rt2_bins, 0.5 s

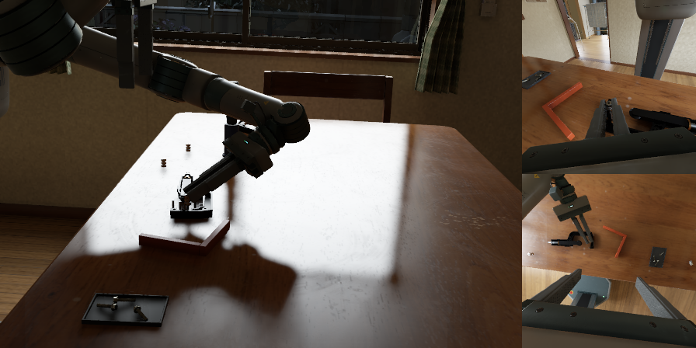R 489 -185 308, 0 0 -100, 0 -100 0, 128. L 571 -73 51, -76 -38 -52, -48 88 5, 13. Base. Camera 748 -1251 490, -3 95 -31, 100 5 4

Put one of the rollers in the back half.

0 128 128 128 128 128 128 0 129 128 120 128 128 128 255 128 128 128
